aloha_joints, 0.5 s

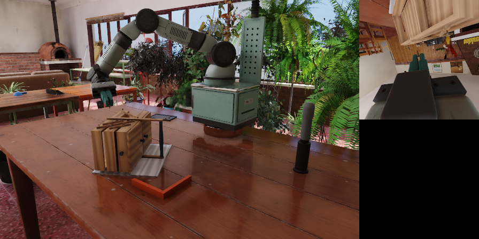R joints 38 62 -1 81 64 85 38, 518 -184 968, 33 88 -35, -93 36 5, 6. Camera 1039 682 1165, -70 -66 -27, -68 73 -1
[0.659, 1.081, -0.011, 1.406, 1.120, 1.485, 0.669, 0.07]

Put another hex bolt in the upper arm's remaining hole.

[0.574, 1.203, 0.124, 1.277, 1.260, 1.461, 0.721, 0.00]
